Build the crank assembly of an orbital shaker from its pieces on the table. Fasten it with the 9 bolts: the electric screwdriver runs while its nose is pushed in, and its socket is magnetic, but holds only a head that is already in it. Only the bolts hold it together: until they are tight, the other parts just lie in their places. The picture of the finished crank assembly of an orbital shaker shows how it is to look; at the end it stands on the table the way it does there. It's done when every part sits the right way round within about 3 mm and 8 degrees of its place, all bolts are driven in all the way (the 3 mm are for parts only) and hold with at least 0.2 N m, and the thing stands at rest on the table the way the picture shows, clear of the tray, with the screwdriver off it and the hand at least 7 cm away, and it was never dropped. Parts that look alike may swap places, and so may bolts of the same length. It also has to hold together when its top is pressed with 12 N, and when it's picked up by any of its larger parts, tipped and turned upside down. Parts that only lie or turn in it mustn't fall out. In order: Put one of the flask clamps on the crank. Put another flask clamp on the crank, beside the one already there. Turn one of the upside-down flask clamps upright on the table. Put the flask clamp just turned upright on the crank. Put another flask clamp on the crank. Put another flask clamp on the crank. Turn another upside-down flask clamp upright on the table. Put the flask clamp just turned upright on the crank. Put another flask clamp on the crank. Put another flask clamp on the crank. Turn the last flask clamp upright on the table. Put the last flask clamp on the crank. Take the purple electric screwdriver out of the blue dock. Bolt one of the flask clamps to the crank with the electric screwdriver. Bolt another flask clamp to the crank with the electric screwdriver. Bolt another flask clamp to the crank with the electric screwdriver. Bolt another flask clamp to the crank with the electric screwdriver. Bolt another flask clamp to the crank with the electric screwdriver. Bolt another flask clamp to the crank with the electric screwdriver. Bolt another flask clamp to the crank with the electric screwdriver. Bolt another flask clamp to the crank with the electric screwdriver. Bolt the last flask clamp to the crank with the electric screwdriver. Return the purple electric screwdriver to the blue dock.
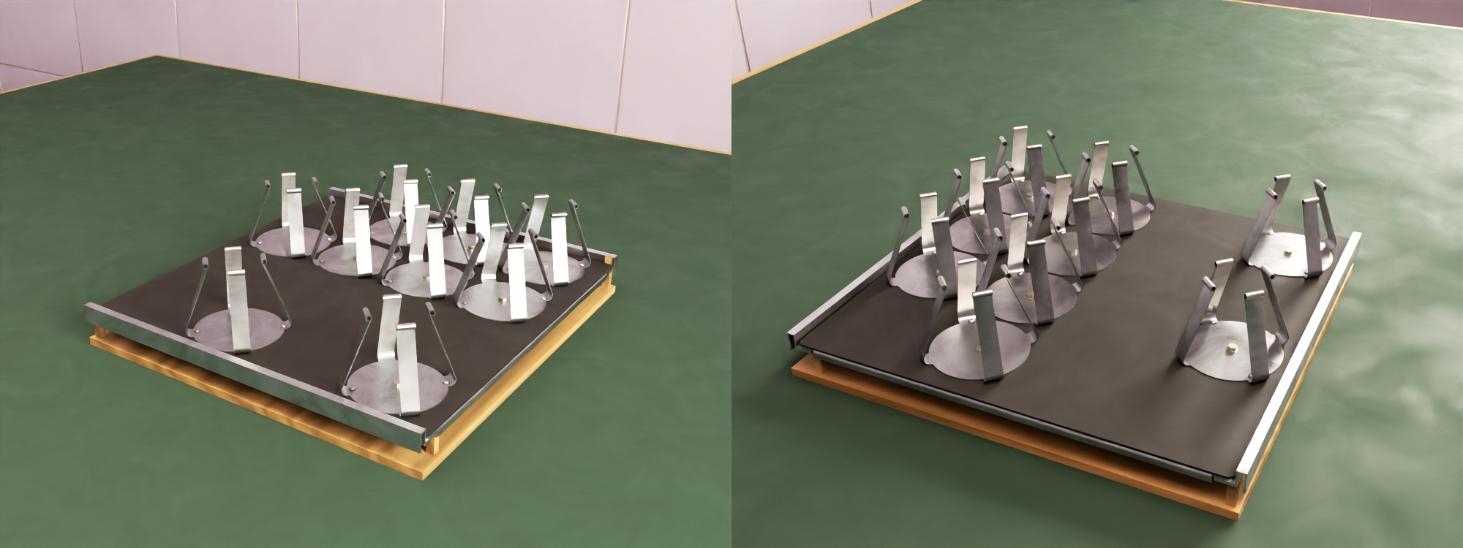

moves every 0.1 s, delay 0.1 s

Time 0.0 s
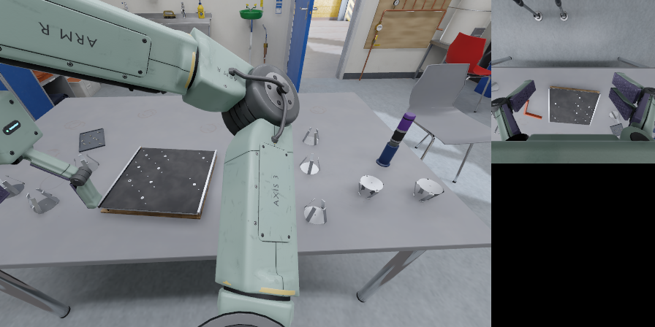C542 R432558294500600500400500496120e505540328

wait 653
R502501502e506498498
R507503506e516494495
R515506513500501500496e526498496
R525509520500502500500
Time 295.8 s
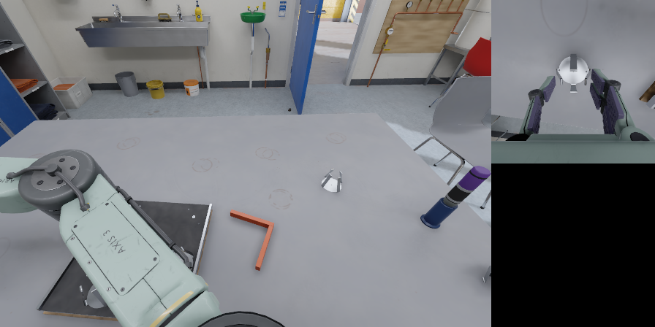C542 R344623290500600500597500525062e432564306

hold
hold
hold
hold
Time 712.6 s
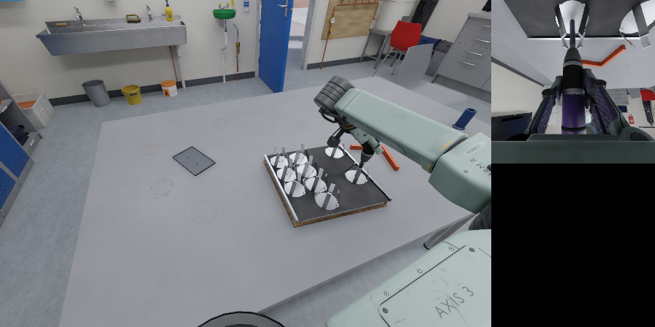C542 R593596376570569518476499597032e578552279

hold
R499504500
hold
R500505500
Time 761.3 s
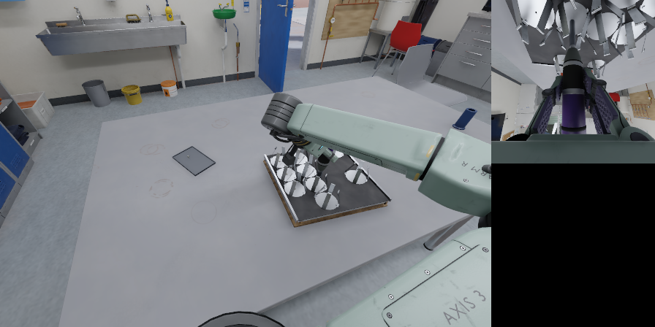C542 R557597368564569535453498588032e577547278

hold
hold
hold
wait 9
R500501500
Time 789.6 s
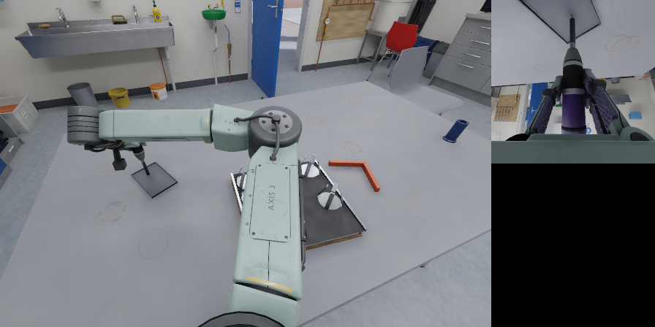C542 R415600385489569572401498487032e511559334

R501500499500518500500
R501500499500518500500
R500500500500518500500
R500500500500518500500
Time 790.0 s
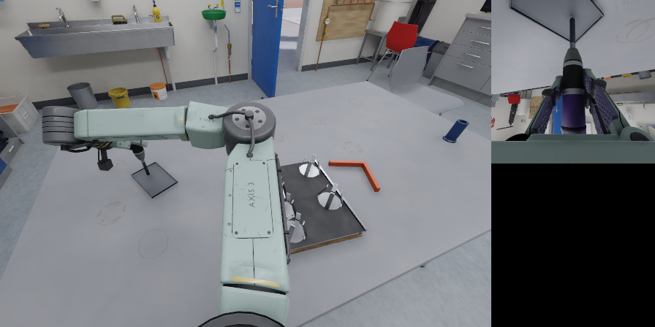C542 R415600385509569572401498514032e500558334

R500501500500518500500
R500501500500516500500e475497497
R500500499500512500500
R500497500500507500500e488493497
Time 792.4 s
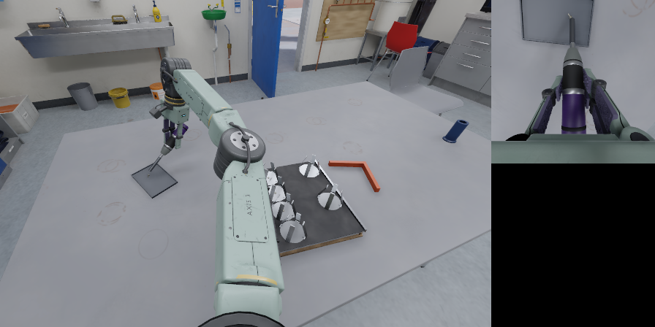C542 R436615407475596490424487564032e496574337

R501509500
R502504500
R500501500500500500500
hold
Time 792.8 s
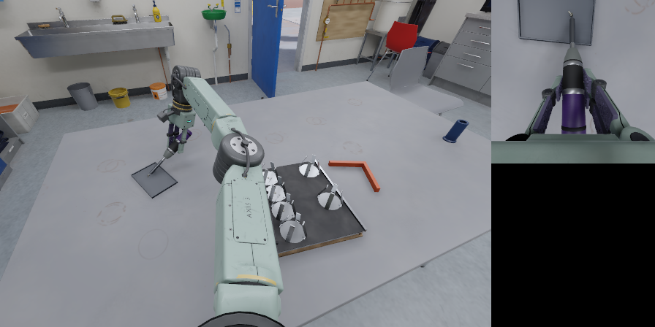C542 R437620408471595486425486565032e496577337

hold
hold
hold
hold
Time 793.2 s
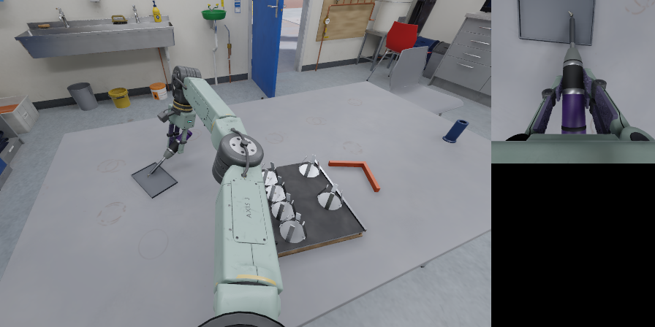C542 R437620408471595486425486565032e495577337

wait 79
R501496501
R502490502
R499482502503498498500
R494476501506494496500
R489476499509491493500
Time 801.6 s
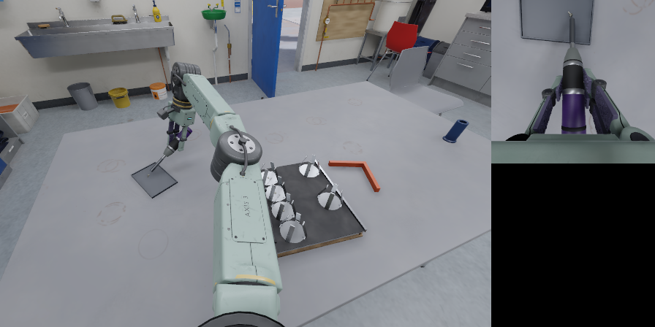C542 R437617409472595487424486564032e494574337

R487481498511490492500
R487485496512490492500
R485485495512489492500
R483485493512489492500
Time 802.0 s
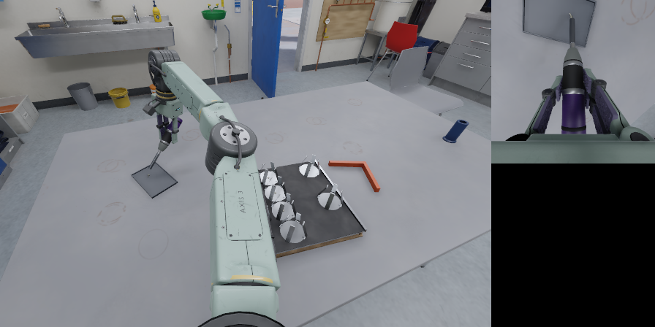C542 R432609408484599499415487550032e492569336

R483486493512489492500
R484487492512489492500
R486488490512490493500
R485488488513489494500
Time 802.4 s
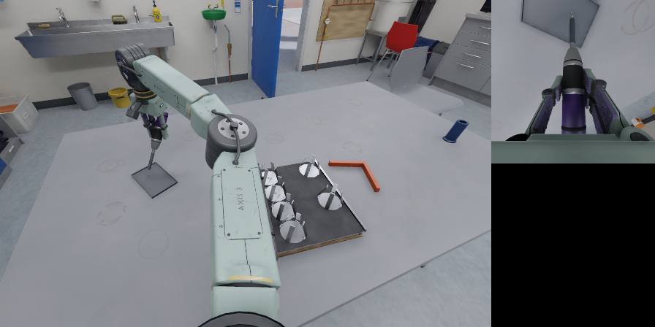C542 R425603405496599516406490533032e492564336

R487488486514489495500
R489489485514490496500e515496500
R491490484514490498500
R492491484514489498500
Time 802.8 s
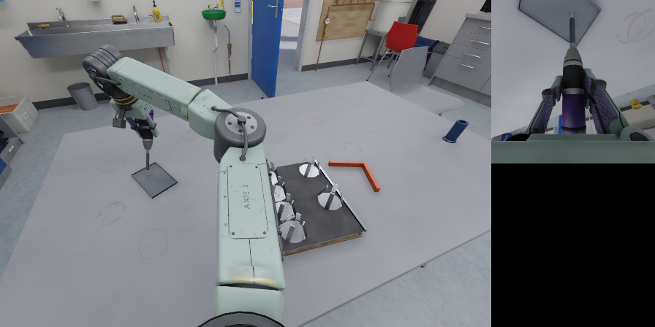C542 R419599399499593536402493516032e497562335

R494492483514489499500
R494494482514490499500
R495496480515490499500
R494497481514490498500
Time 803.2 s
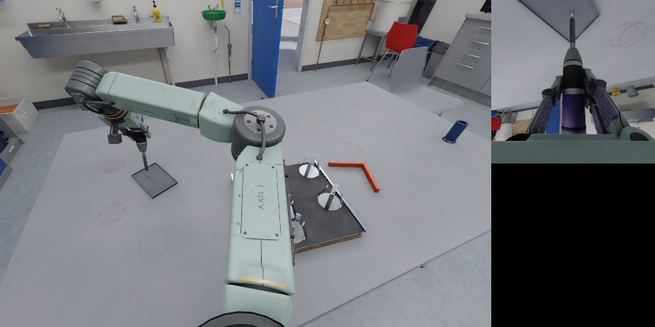C542 R416596392494583555400494499032e506560335

R495497484512490498500
R497499488509492499500
R500501491507495500500
hold
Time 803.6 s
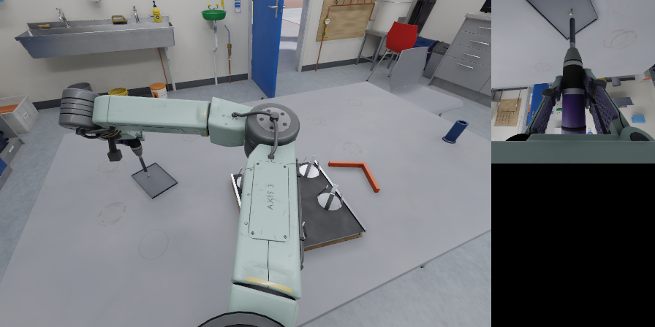C542 R414596385487571569401498484032e512558334

R500499498501499500500
hold
hold
hold
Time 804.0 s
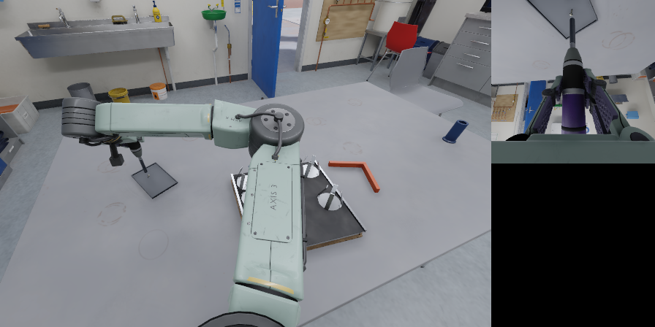C542 R414596384485569571402498482032e513558333

hold
hold
R501499500
hold
R500499500
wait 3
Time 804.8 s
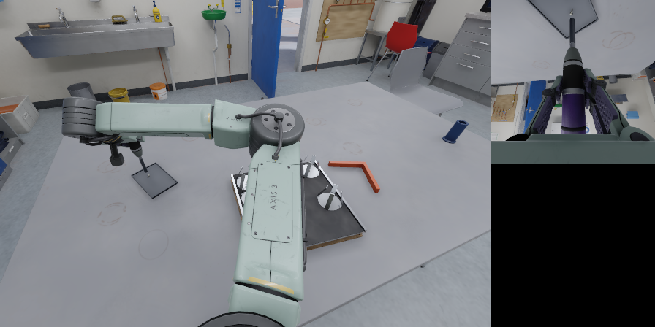C542 R414596384485569571402498482032e513558333

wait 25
R500501500
R501503500501497500500
R501506500501495500500
R502508501500495500500
R501508500500496500500
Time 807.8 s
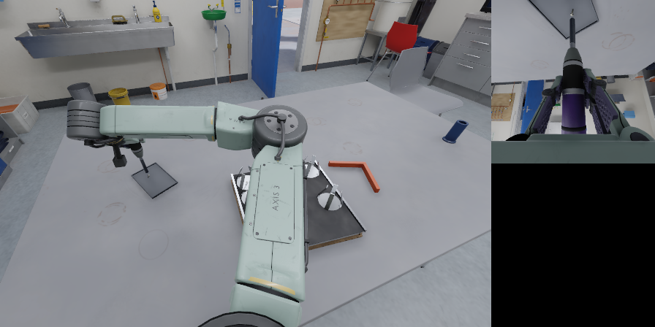C542 R414597384483568571402498478032e515559333

R501506500500498500500
R500503500
R500502500
R500502500
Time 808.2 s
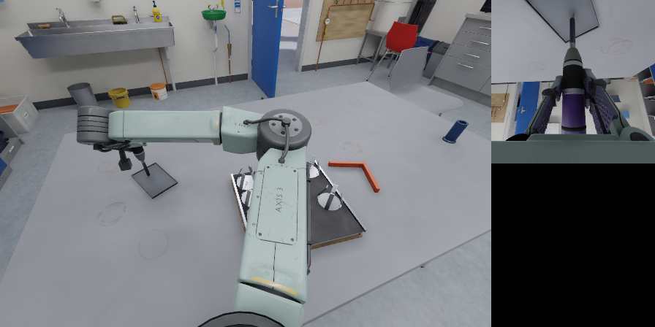C542 R415600385480569570403498474032e517561333

R500502500
R500502500500501500500
R500502500500505500500
R500501500500509500500
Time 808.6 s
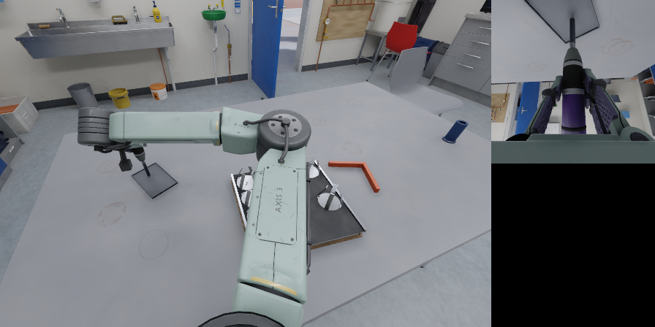C542 R415601385481568570403498475032e517561333

R501501500500513500500
R501501500500515500500
R501501500500516500500e476501502
R500501500499517500500
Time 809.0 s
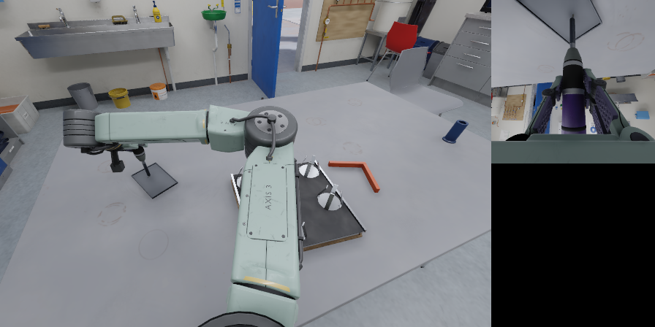C542 R415601385493568573400498492032e510560334

R500501500499516500500
R500500500500516500500
R500501500500516500500
R500501500500516500500
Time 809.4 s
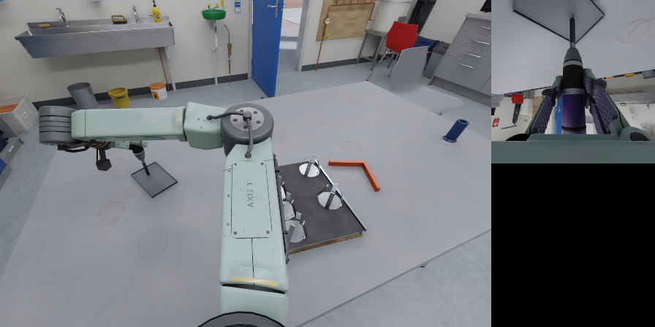C542 R415600385510569572401498516032e499559335

R500501499500516500500
R500501500500515500500e477495497
R500501500500511500500
R500498500500507500500e489492497
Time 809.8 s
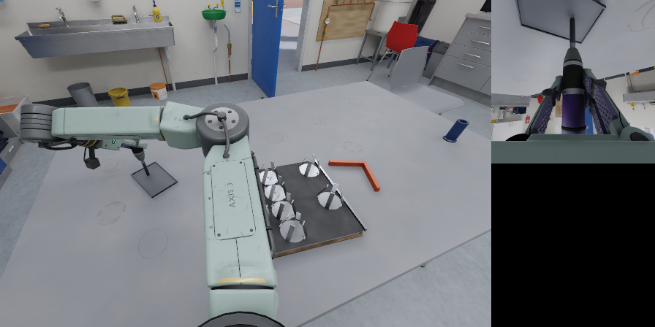C542 R415600385527569567408498539032e489558334

R500494501
R502491503498501502500
R505492509493501505500
R509496514489502508500
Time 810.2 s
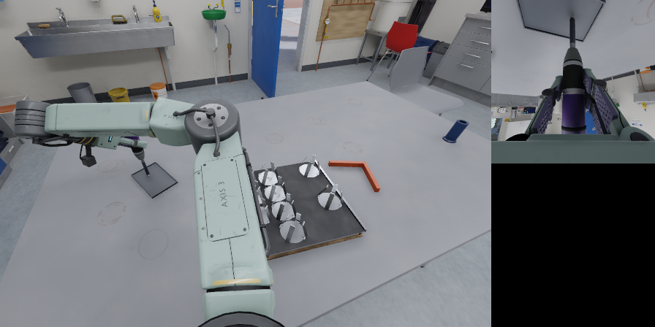C542 R416599385531570565411498545032e486556333

R511501517487502509500
R512503518486502509500
R512505518485502509500
R514507517485503510500
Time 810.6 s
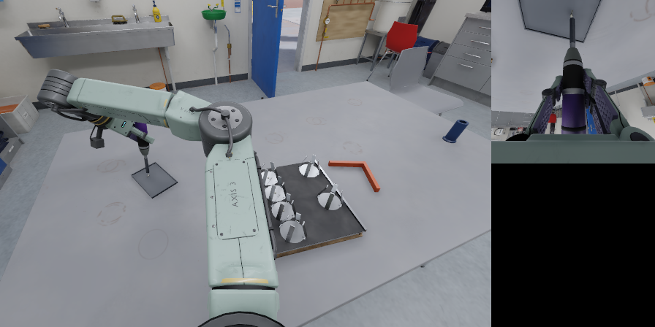C542 R420599392523584549412496548032e491558334

R513508516485503510500
R512508515486502510500
R512510515486502511500
R514512513487503512500
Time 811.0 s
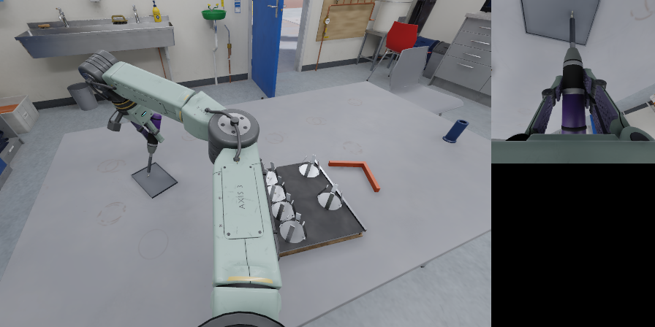C542 R425603399511596527415495553032e494562335

R513512511488503512500
R513513510488503512500
R514515510487503513500
R514517509487504513500
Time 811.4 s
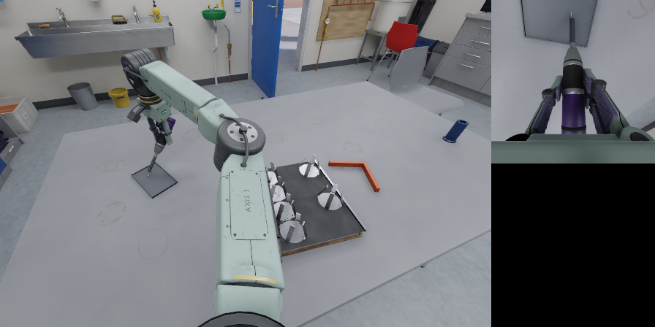C542 R431608404494599508419491557032e496568336

R511516507488503512500
R510517505489503511500
R507516503492502508500
R506515501495502506500
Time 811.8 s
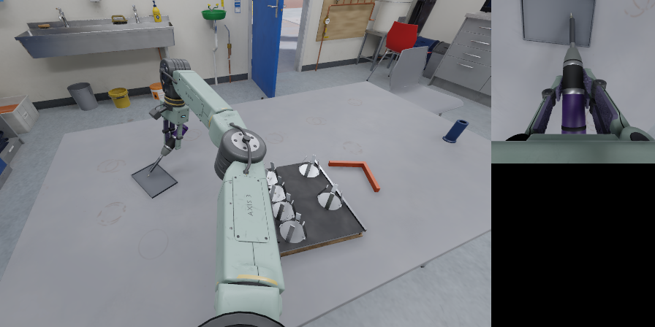C542 R436616407476597491424487563032e497574337

R503510500
R501505501499500501500
R500502501
hold
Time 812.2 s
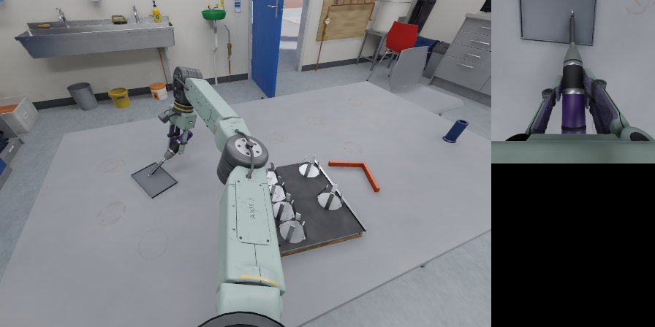C542 R437621407470594486425486565032e497578337

hold
hold
hold
hold
hold
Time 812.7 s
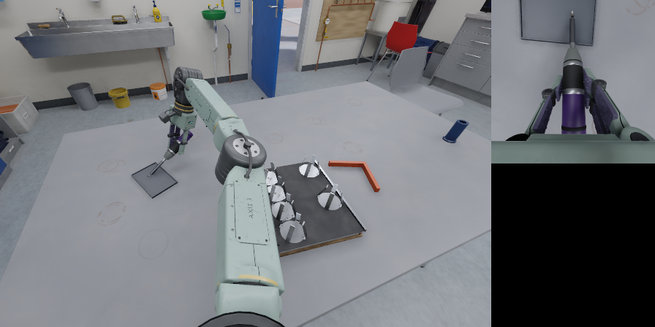C542 R438621407470594485425486565032e497578337

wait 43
R500500500502500499500
R499499501505497501500
R498498501508494504500
R497497500510493505500
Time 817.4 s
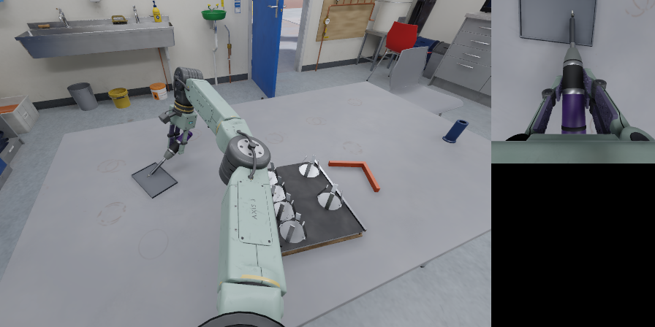C542 R437620408467594489423480561032e501579337

R498498500510493506500
R497499501509492506500
R497498500510492506500
R497498501510492506500
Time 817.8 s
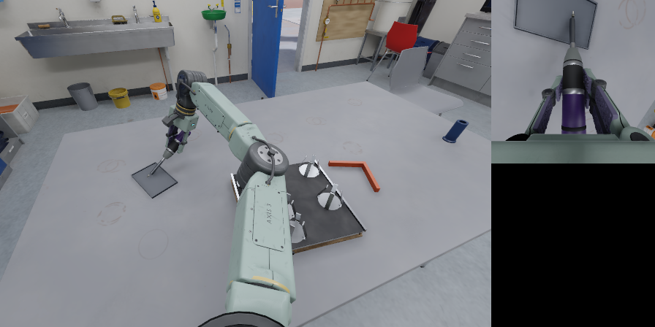C542 R436619408460592497420467550032e509582336

R498498501510492506500
R496498501509492505500
R497498500509493505500
R497498500510492506500
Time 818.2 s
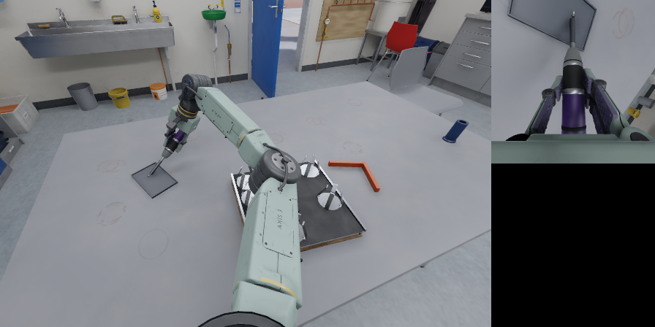C542 R435618408451587503419454536032e516586335

R498498500510492506500
R498499501509492506500
R497498500509492505500
R498499500506495503500
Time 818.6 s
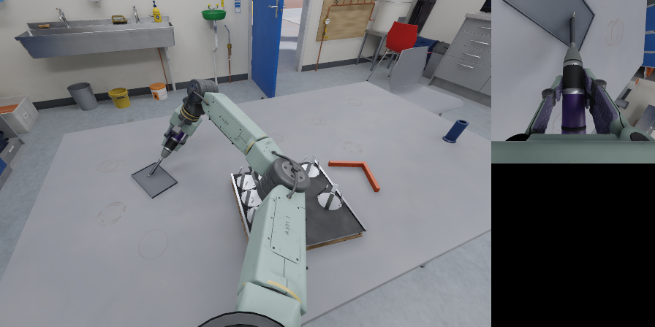C542 R434617408442581508421442520032e521591334

R498500499
R499501499
R498501499
R498501498
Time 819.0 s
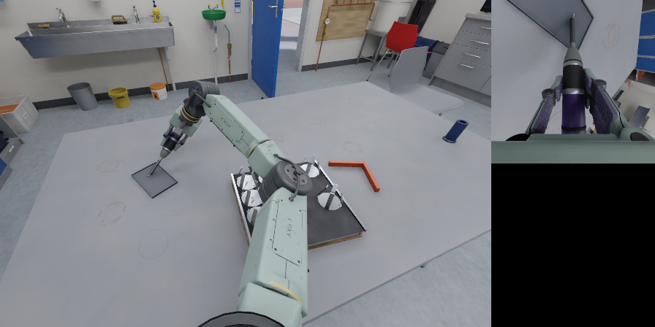C542 R433617407440580509422440516032e522593333

R498501498
R498500498
R499501498
R498501497e499505500
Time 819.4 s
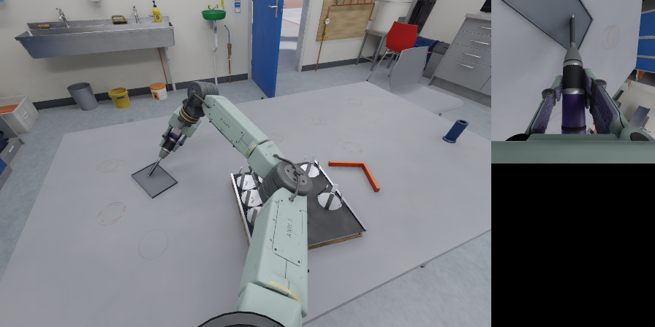C542 R432617406440580508422440516032e522593333

R497501496
R495501494
R494501493
R494501492
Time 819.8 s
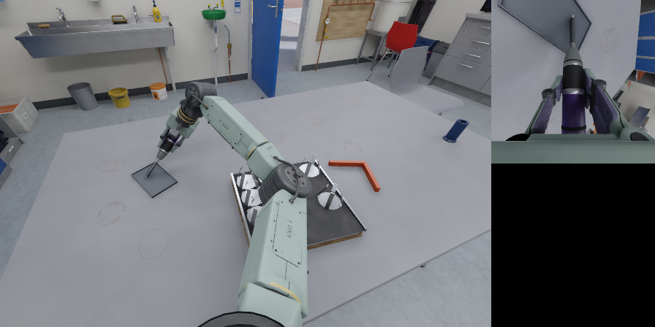C542 R431616404440580508422439516032e522595333

R494501492
R495501493
R496501495
R497501498
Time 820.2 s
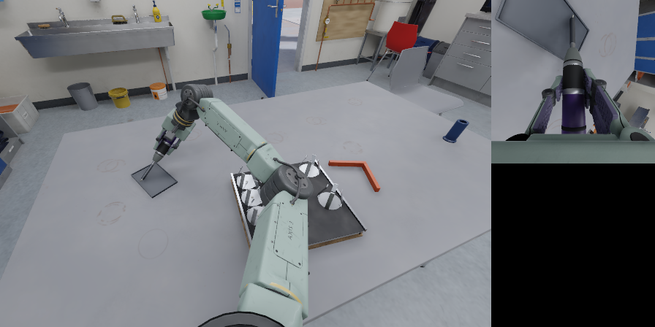C542 R428616401440580508422439516032e523595332

R498501499
R498501499
R499501498
R498500498
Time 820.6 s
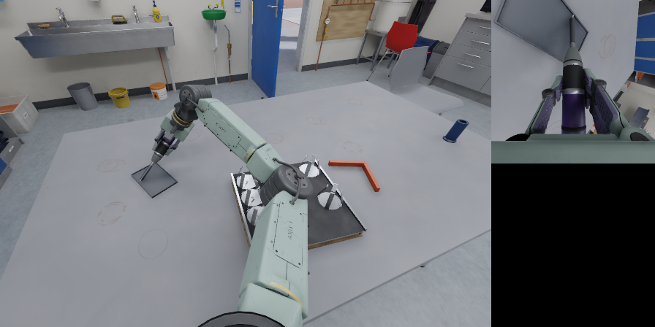C542 R428616400440580508422440516032e523595332

hold
R498499499
hold
hold
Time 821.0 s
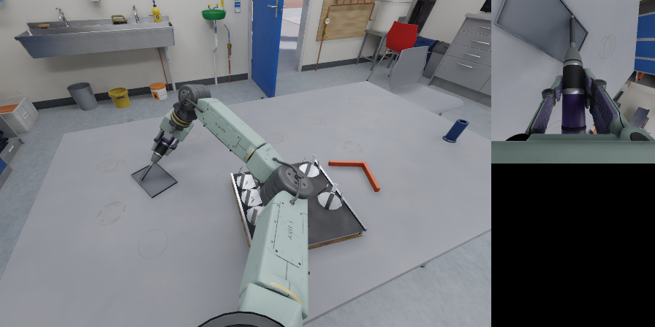C542 R427616400441580509422440516032e523595332

hold
hold
hold
hold
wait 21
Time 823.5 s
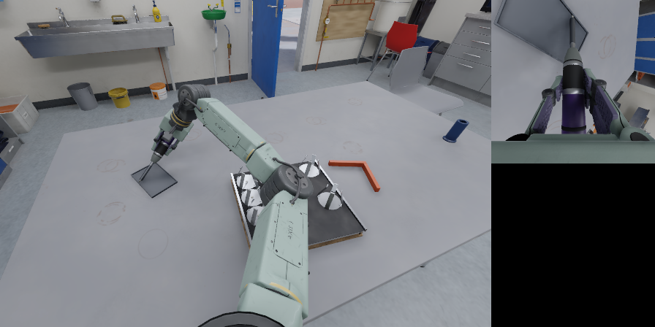C542 R427616400441580509422440516032e523595332

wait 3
R499499500
R500494501
R502487501501501499500
R508482498500506497500
R514481493498511495500
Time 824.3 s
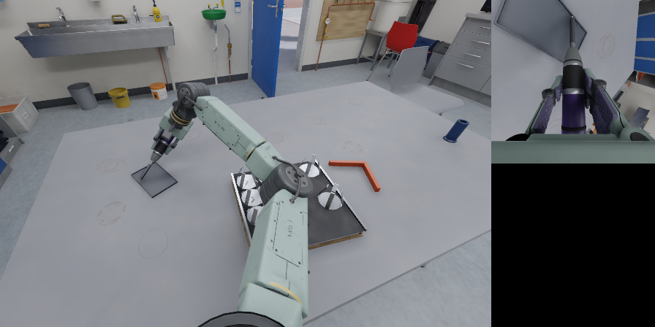C542 R428614400441580509421441516032e523594332

R516485487497515493500
R516490486496516492500
R516493485496516492500
R517493487496516492500
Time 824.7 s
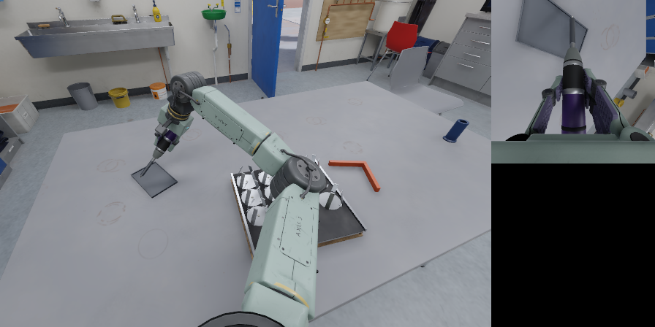C542 R434608396452586517421449534032e529587332

R517492485496517492500
R516491485496517492500
R516493484496517493500
R516493485495517493500
